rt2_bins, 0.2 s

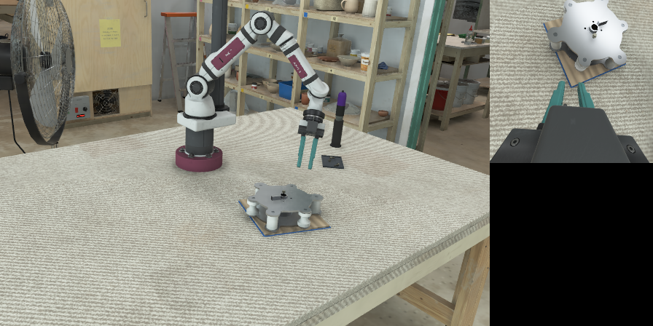R 392 134 864, 29 -43 -86, -74 -67 8, 24. Camera 1332 -920 1419, -70 60 -37, 63 77 6

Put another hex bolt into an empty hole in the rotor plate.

0 114 165 123 148 146 128 173
